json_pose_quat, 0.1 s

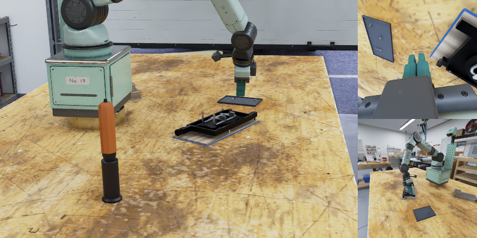R 479 124 86, -8 41 -91, 9 -91 -41, 6. Camera 637 -1728 570, -19 94 -30, 98 19 -2
{"arm": {"position": [0.479, 0.124, 0.086], "rotation": [0.209, -0.976, -0.051, 0.029], "gripper": 0.006}}

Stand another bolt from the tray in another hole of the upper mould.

{"arm": {"position": [0.490, 0.100, 0.086], "rotation": [0.183, -0.980, 0.009, 0.078], "gripper": 0.004}}
